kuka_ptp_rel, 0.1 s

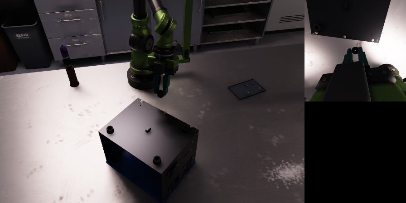R joints 41 -1 51 109 -29 71 22, 369 32 1000, 21 -11 -97, -48 -88 -1, 21. Camera 1039 -63 1587, -72 7 -69, 13 99 -4

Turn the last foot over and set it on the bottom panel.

PTP_REL {A1 0.53, A2 -4.08, A3 -3.13, A4 4.57, A5 3.01, A6 -7.83, A7 -0.41}
GRIP(0.2)
